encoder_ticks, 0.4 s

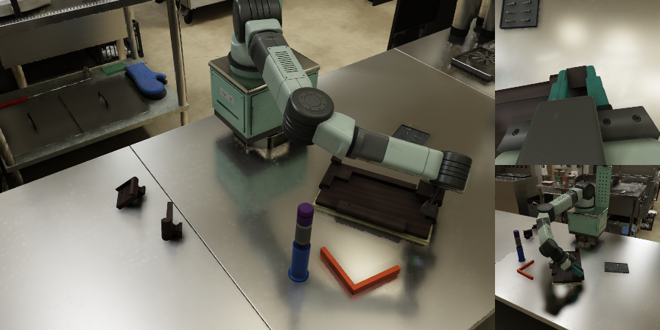R joints 22 102 84 64 -53 73 -88, 523 193 75, -35 60 -72, 87 49 -1, 28. Camera 972 -708 882, -63 42 -65, 56 83 0
2300,3206,2999,2773,1451,2884,1049,28

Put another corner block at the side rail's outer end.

2293,3210,3000,2756,1454,2894,1033,0
